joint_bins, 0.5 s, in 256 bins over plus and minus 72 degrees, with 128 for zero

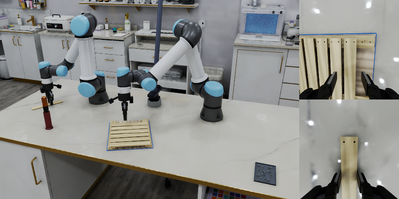R joints -83 0 145 145 90 -49, 232 -725 26, 0 0 -100, 57 82 0, 36. L joints 48 20 109 132 98 163, 359 -63 78, 13 5 -99, -90 -42 -14, 56. Camera 1807 642 905, -85 -32 -41, -34 94 -2

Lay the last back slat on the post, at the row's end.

129 119 125 116 128 128 90 121 122 136 130 127 111 169
